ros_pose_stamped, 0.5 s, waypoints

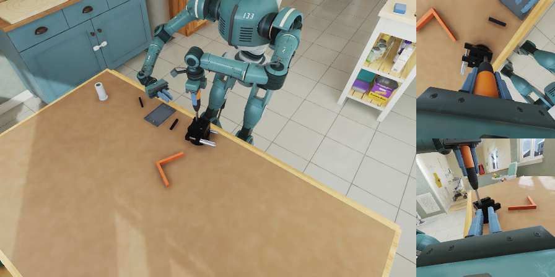R 469 -126 141, 17 98 -3, 99 -17 1, 13. L 463 44 230, 0 0 -100, -94 -35 0, 35. Base. Camera 1122 616 1019, -50 -39 -77, -61 79 0
right_pose: {position: {x: 0.4686, y: -0.1259, z: 0.1405}, orientation: {x: -0.548, y: -0.464, z: -0.534, w: 0.446}}
right_gripper: {position: 0.0127}
left_pose: {position: {x: 0.4634, y: 0.0445, z: 0.2296}, orientation: {x: -0.821, y: 0.570, z: 0.001, w: 0.002}}
left_gripper: {position: 0.0354}
base: {forward: 0.0000, left: 0.0000, turn_left: 0.000}

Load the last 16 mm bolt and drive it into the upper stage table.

right_pose: {position: {x: 0.4691, y: -0.1258, z: 0.1402}, orientation: {x: -0.548, y: -0.464, z: -0.534, w: 0.446}}
left_pose: {position: {x: 0.4642, y: 0.0451, z: 0.2233}, orientation: {x: -0.821, y: 0.571, z: 0.000, w: 0.002}}
left_gripper: {position: 0.0257}
base: {forward: 0.0000, left: -0.0001, turn_left: 0.000}
